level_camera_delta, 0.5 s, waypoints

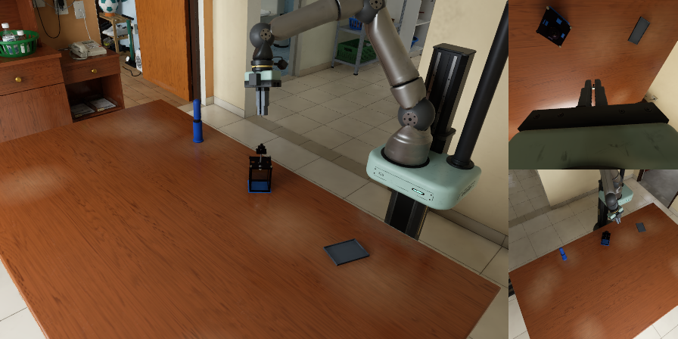R 46 514 1165, 4 93 -37, 72 -29 -63, 6. Base. Camera 848, 2 53 85, 100 -4 0

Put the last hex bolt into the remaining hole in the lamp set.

R473589583501437523494
